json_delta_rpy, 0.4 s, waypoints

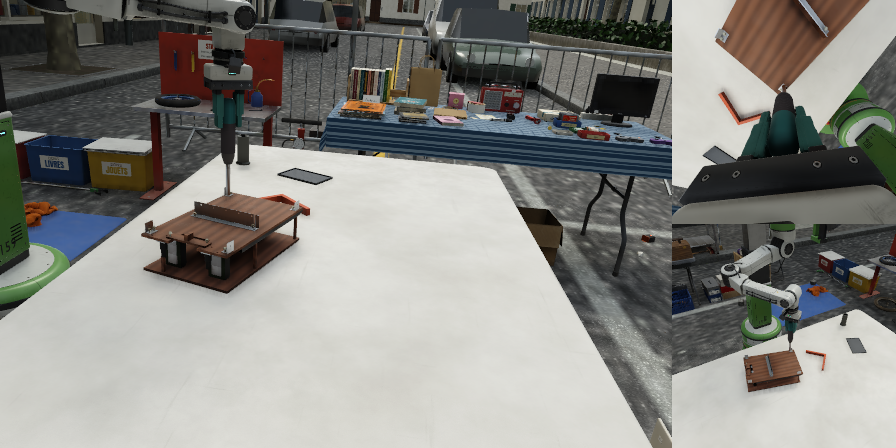R 674 -134 1014, -1 1 -100, -80 -60 0, 33. Base. Camera 1051 -1332 1266, -9 93 -36, 99 13 7

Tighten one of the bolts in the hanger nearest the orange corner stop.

{"arm": {"position": {"x": -0.7, "y": -0.4, "z": 4.4}, "grip": 0.00}}
